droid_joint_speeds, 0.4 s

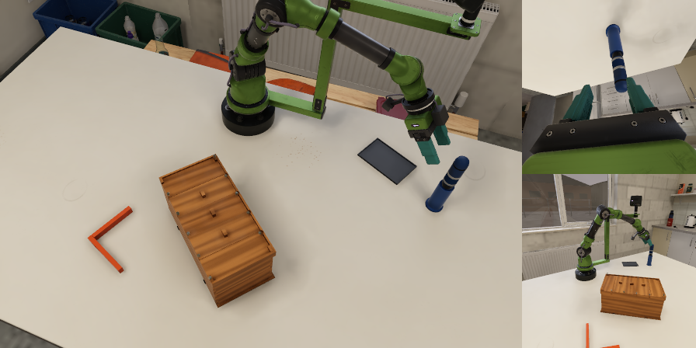R joints -41 25 47 94 -48 39 17, 131 541 229, 16 59 -79, -97 23 -2, 61. Camera 871 370 1014, -54 -20 -82, -36 93 1

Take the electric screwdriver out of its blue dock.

[-0.36, 0.24, -0.20, -0.27, -0.22, 0.06, 0.25, 0.38]
